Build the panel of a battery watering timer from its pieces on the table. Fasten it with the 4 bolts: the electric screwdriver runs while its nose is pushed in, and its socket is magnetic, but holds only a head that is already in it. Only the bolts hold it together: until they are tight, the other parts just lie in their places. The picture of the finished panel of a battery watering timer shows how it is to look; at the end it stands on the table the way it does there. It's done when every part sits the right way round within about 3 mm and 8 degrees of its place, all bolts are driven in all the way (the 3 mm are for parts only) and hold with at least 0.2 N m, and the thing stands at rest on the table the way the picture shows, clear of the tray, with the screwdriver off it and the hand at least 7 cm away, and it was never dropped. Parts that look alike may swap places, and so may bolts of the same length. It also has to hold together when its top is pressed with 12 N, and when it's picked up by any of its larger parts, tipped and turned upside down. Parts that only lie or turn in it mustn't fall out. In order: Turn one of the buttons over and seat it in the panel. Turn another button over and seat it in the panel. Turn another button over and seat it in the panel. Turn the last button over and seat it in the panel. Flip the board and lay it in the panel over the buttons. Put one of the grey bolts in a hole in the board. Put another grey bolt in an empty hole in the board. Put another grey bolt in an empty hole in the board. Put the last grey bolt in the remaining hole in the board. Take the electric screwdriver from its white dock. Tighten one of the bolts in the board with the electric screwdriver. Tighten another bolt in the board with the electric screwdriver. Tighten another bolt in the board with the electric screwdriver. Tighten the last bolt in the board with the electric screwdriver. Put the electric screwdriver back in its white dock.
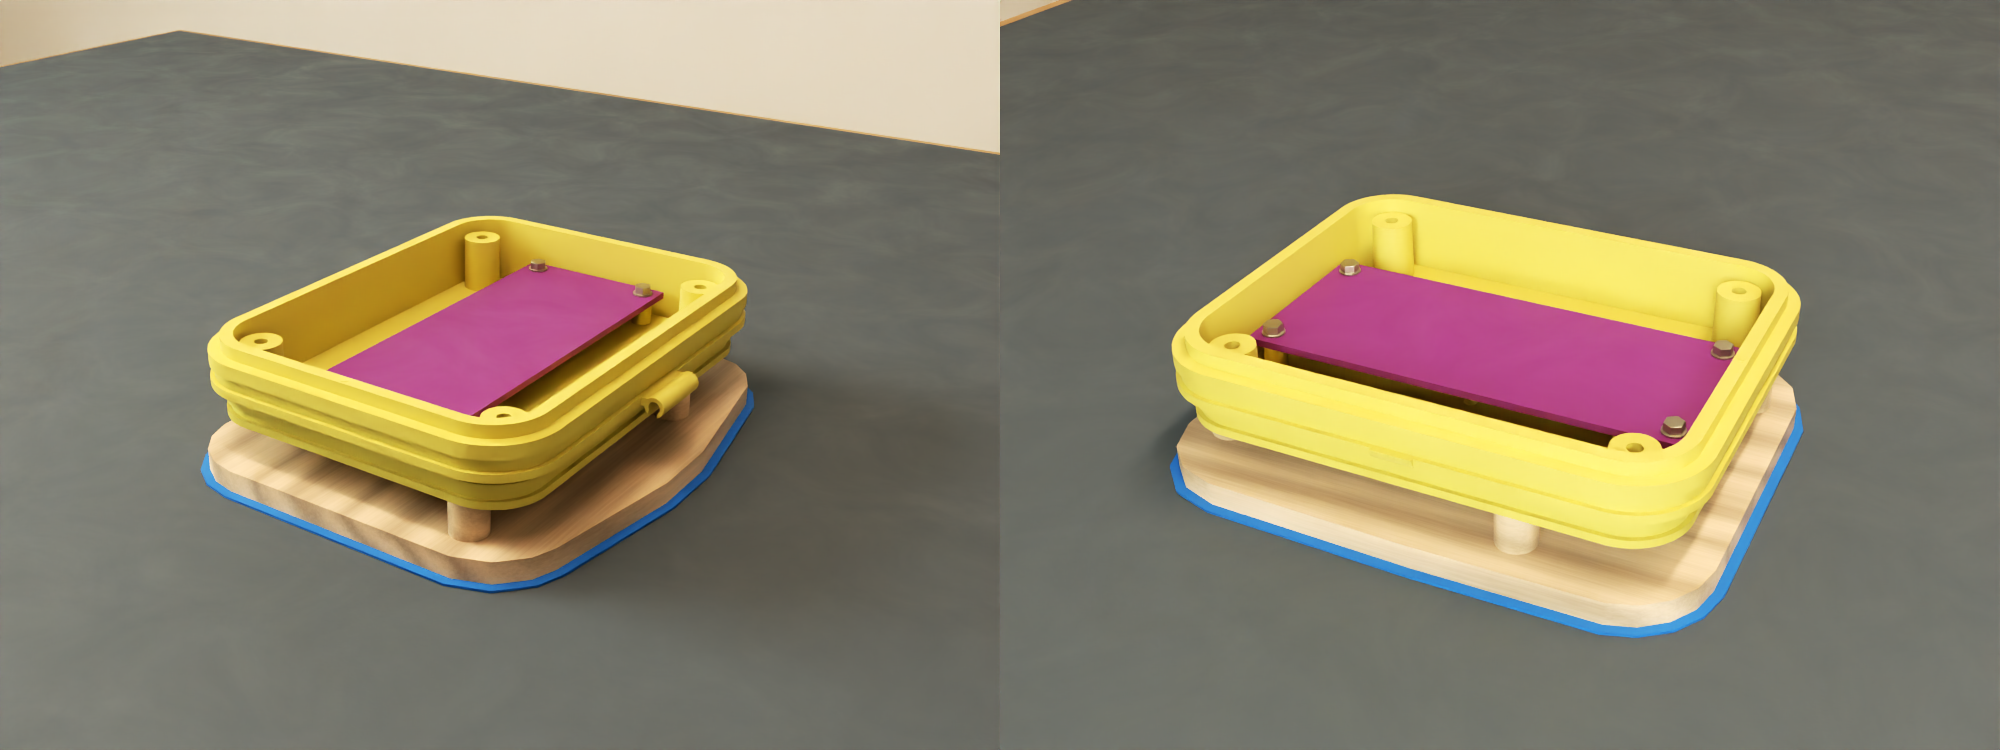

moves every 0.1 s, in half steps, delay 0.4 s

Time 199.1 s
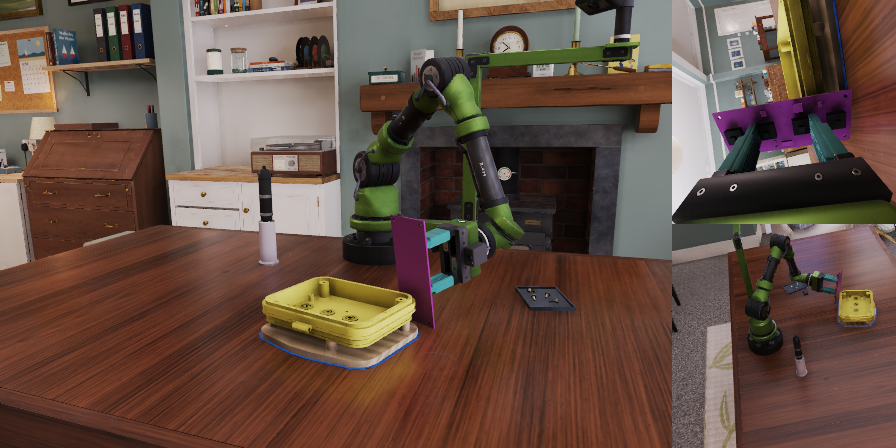C512 R529564455421514441511599508066e552486514

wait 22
R496502497
R495504497
R493506494
R493506494
R495506497
R496504497
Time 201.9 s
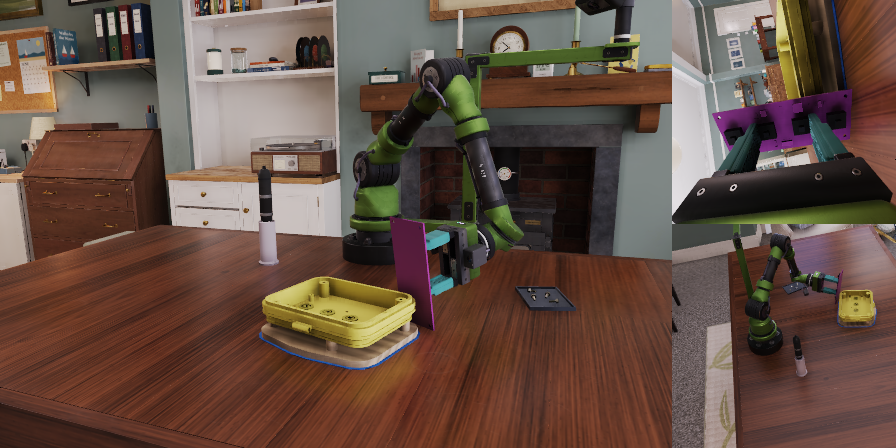C512 R529564455421514441511599508066e552486514

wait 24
R498502500500500500514
R498502500500500500512
hold
hold
hold
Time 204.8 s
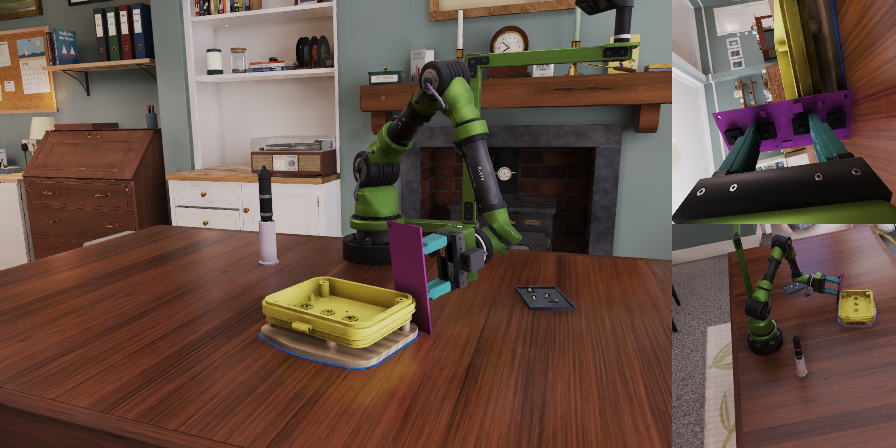C512 R528565454421514441511599508066e552487513

hold
hold
hold
hold
hold
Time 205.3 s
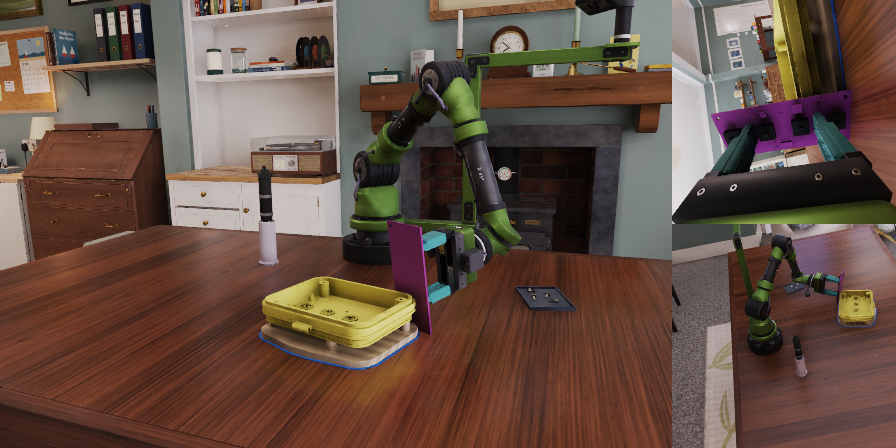C512 R528566454421514441511599508078e552487513

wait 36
R502500500
R509498508
R518496514500500498500
R523490517500500490500
R525482515502502480500
R522474513504504472500
R516472511503506466500
R512472511503506464500
R509474508503508466500
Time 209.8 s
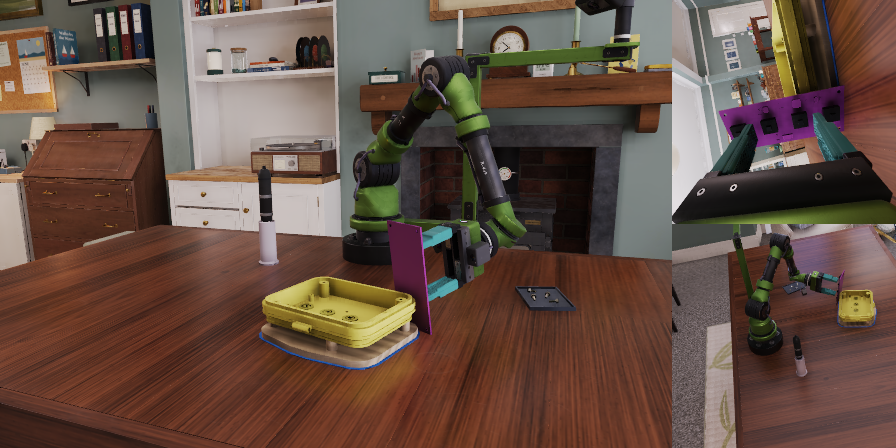C512 R532563457422521441519598509078e550483516

R507474506505508466500
R505474503505510464500
R502474500505510466500
R498474498505510466512
R495474497507512467500
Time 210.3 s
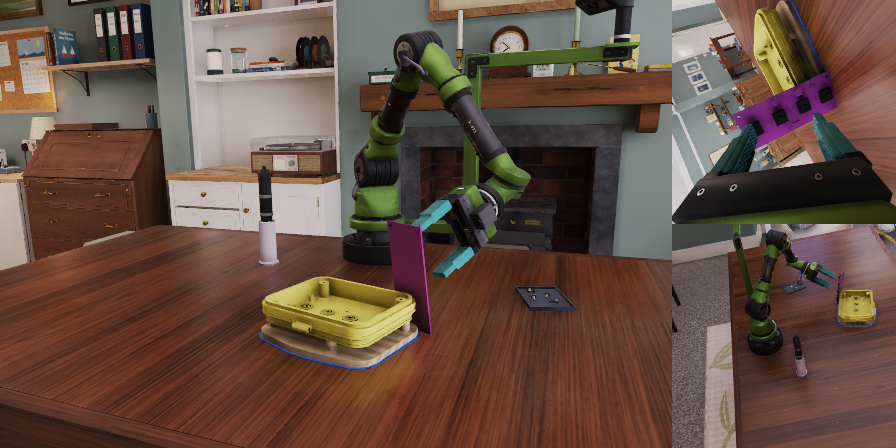C512 R536556460430548447550586510078e538470526

R493474494507514467500
R491474492509514467500
R489476492508514469500
R486476491508516469500
R484476491510516469500
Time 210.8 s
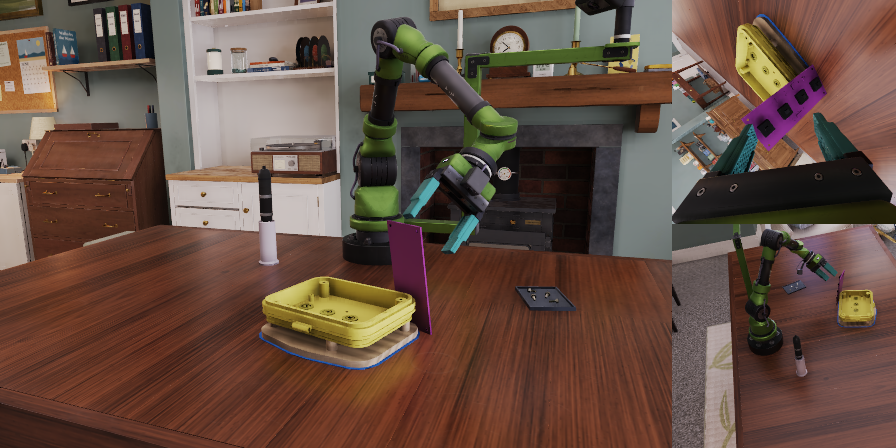C512 R535548459444571458576564507091e528464535

R484480489510516469500
R482482486510518471500
R482484486512518472500
R482488488514518472500
R482492488514518472500e470514476
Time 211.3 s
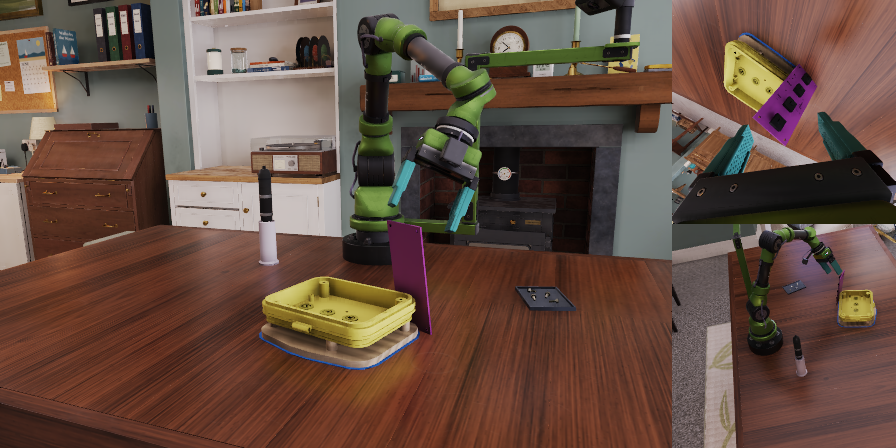C512 R531542457463589472593538499090e522462538

R484494489516518473500
R484496491515520475500
R484500491515520475500
R484504489517520475500
R484508487519518477500
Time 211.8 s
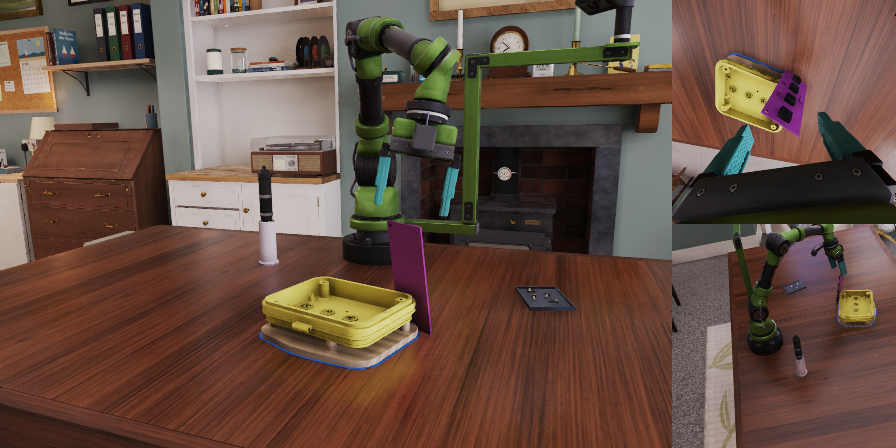C512 R527538453486598490598513485090e515465532

R484512487519518477500
R482516488519520477500
R484518491521520478500
R487518491523518478500
R489518492522518480500
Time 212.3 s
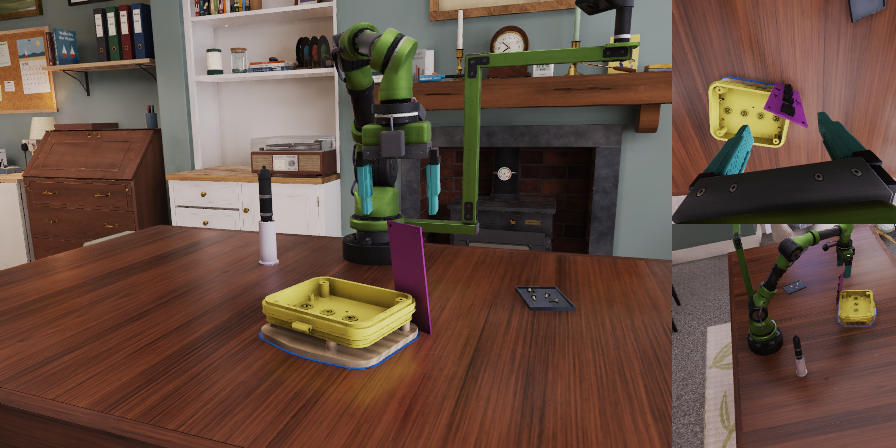C512 R522540450509599507594494467090e508473522

R489518492522518480500
R491518492524518480500
R493520494526518481500
R498520498526516481500
R502520500526516483500
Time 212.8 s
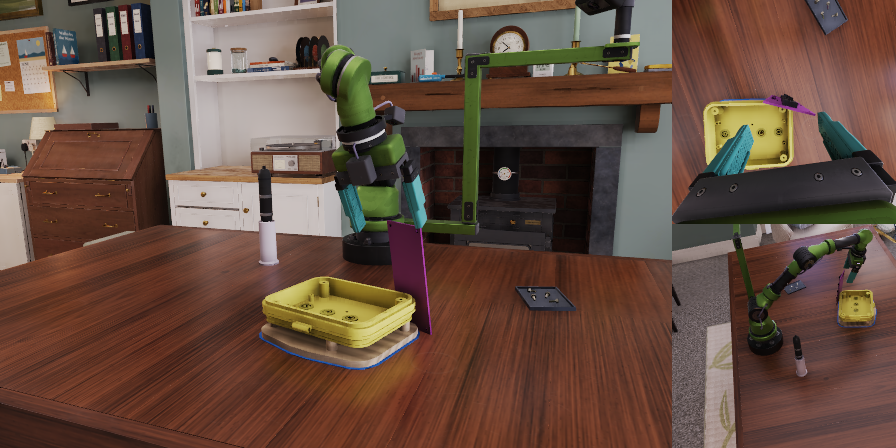C512 R519544447532592524584484448090e502485511

R504522503528516483500
R507522506528514483500
R511524508528512483500
R514524511530512484500
R516524511529512486500
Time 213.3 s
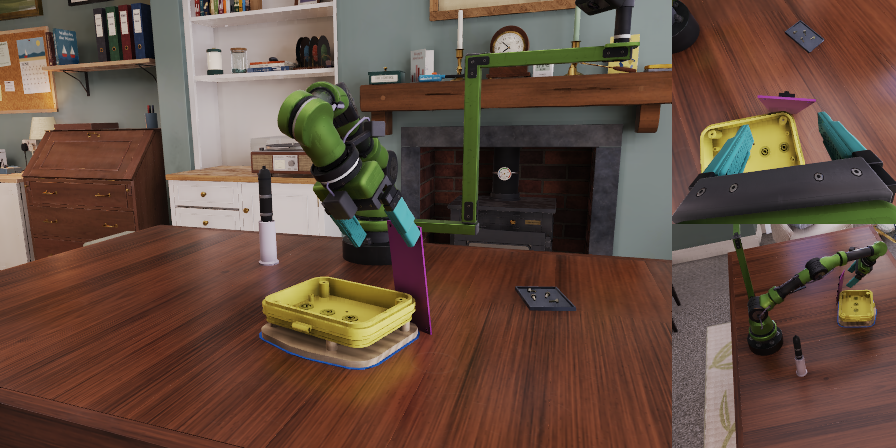C512 R518550447552576539572486431090e499502501

R516524511525510487500e483544494
R514520511520508490500e474540499
R509512506513506495500e477532501
R505506503507502497500
R504504503
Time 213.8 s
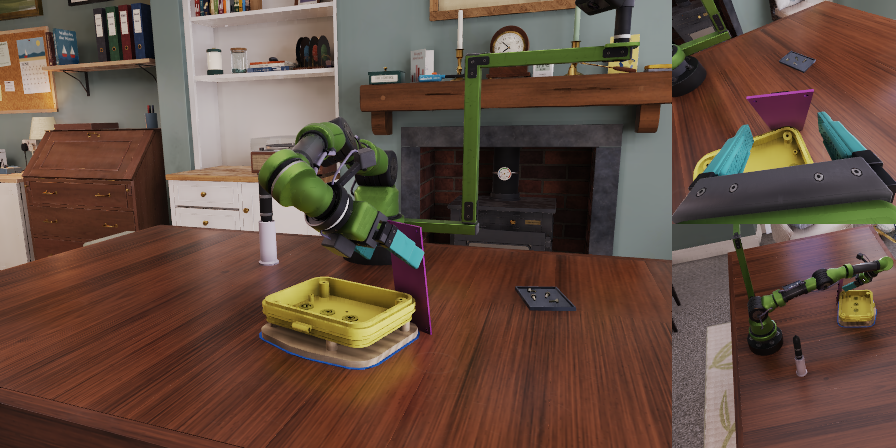C512 R522557450567555550562496422090e497517497

hold
hold
hold
hold
hold
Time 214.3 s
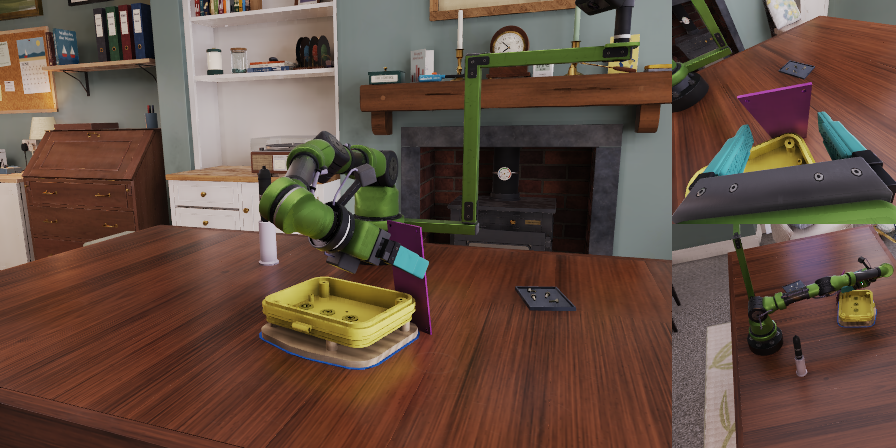C512 R524559451569550552560500420090e494521497

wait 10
R503504505
R509508508
R513508509
R513508509
R511506506
R509506504e489502504
R505504503
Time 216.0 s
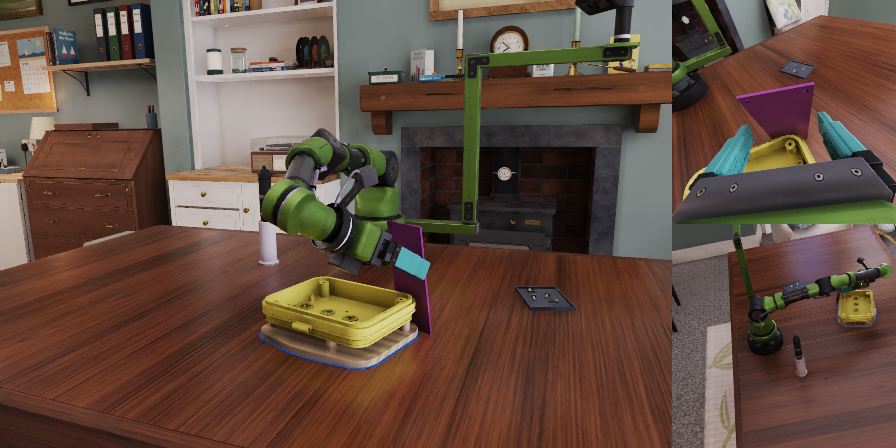C512 R525560452569550552560500420090e492519499

hold
hold
hold
R500500502500500498494
hold
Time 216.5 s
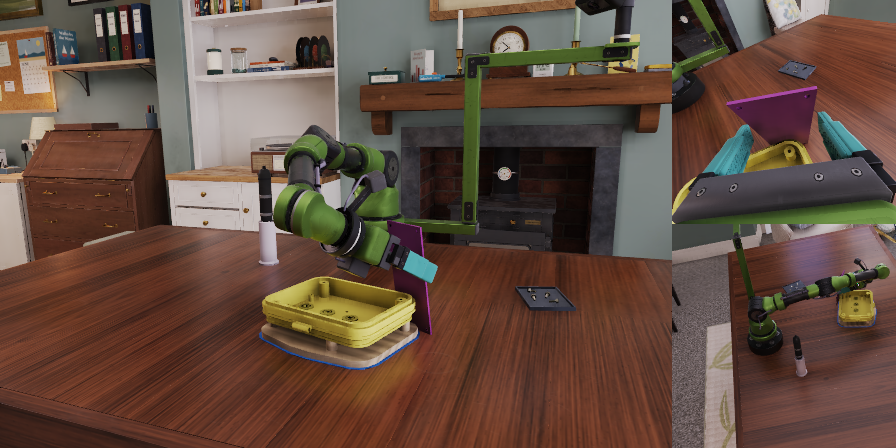C512 R527561453569550552560500420090e490518500

hold
hold
R500500500500500500494
hold
R500500500500500502494
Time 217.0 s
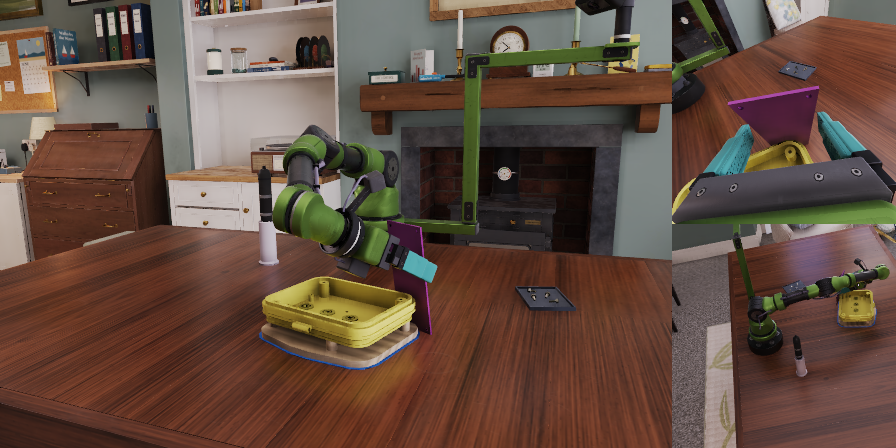C512 R527561454570549552560500420084e489518500

hold
R500500500500500500494
hold
R500500500500500500494
hold
